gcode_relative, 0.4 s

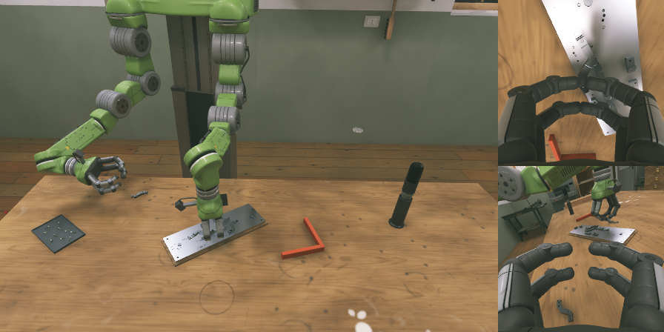R 479 -47 132, -9 99 -12, 97 5 -25, 18, tips 18 -17 131, 18 17 131, -18 17 131, -18 -17 131. L 558 293 55, -4 5 -100, -91 -42 1, 5, tips 18 11 131, 18 -9 131, -18 -6 129, -18 6 129. Base. Camera 1163 556 717, -81 -21 -55, -26 96 1

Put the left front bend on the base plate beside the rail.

T2 G91 G1 X23.1 Y-21.6 Z-11.0 A0.4 B0.6 C-8.1 S0.0
